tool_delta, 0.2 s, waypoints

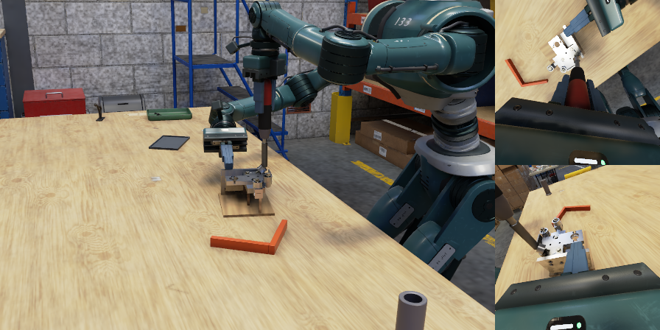R -41 422 1310, 13 37 -92, -99 0 -14, 0. L 44 276 1295, 1 100 -1, 62 0 78, 31. Base. Camera 1267, 0 31 95, 100 -1 0

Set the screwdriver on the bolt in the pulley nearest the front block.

R496500501500499500500 L500497500500500500469
